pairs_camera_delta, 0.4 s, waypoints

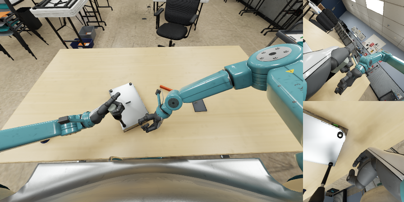R -59 126 517, -93 35 11, 33 70 63, 4, tips 18 33 106, 18 60 108, 7 44 74. L -102 49 412, 95 23 -22, -32 79 -52, 0, tips 66 -94 80, 22 -39 75, 5 -36 73. Base. Head -1 58. Camera 1368, 0 -53 -84

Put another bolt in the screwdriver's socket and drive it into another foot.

R: position x=+0 y=+0 z=+0 grip=+1 thumb thumb_x=+0 thumb_y=-1 thumb_z=+0 index index_x=+0 index_y=+1 index_z=+0 middle middle_x=+0 middle_y=+0 middle_z=+0 | L: position x=-1 y=+2 z=+4 rotation rx=-0.3 ry=+0.2 rz=-0.2 thumb thumb_x=-2 thumb_y=-1 thumb_z=+0 index index_x=+0 index_y=-1 index_z=-7 middle middle_x=+0 middle_y=-3 middle_z=-7
